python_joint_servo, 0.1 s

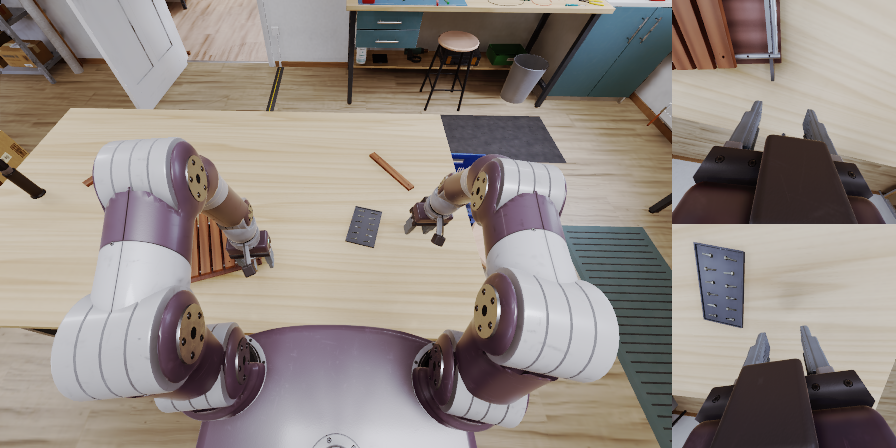R joints 10 12 66 66 20 29 -34, 471 -224 862, 16 15 -98, 12 -98 -13, 46. L joints 7 0 61 97 0 21 0, 346 221 868, -1 0 -100, 11 -99 0, 60. Torso joints 705. Base. Camera 13 2 1569, 55 1 -83, 2 -100 0
right.servo_j([0.181, 0.212, 1.157, 1.159, 0.357, 0.508, -0.594])
right.gripper.move(0.046)
left.servo_j([0.118, 0.008, 1.073, 1.690, -0.003, 0.369, 0.001])
left.gripper.move(0.060)
torso.move(0.705)
base.move(0.000, 0.000, 0.000)

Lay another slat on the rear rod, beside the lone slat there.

right.servo_j([0.204, 0.339, 1.126, 0.980, 0.487, 0.546, -0.815])
left.servo_j([0.119, 0.009, 1.073, 1.690, 0.000, 0.370, -0.002])
